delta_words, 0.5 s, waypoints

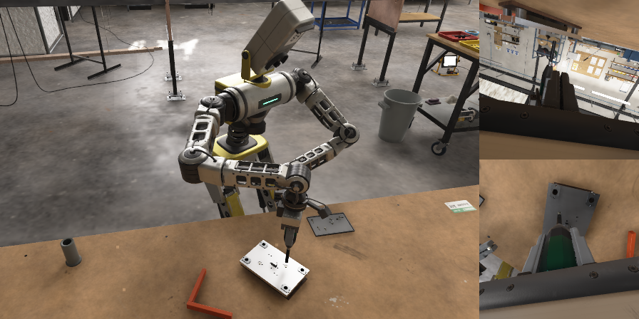R 164 760 722, 1 100 0, -30 0 -95, 35. L 193 834 895, -7 11 -99, 100 0 -7, 2. Base. Camera 925, 1 57 82, 100 -2 0

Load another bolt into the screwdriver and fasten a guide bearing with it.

R right 4 up 12 away 20 tipaway 0 close 10 L right 0 tipaway 0 close 2 B500500500
